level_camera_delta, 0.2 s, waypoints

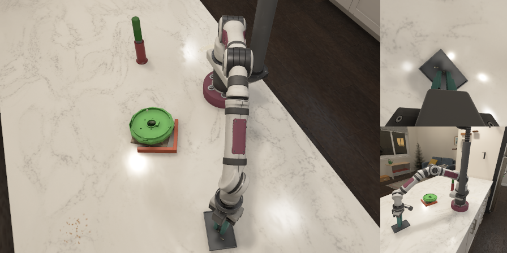R 79 923 341, -7 99 -7, -78 -1 63, 11. Camera 943, -1 80 61, 100 1 0

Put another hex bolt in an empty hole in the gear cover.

R500502500500500500500
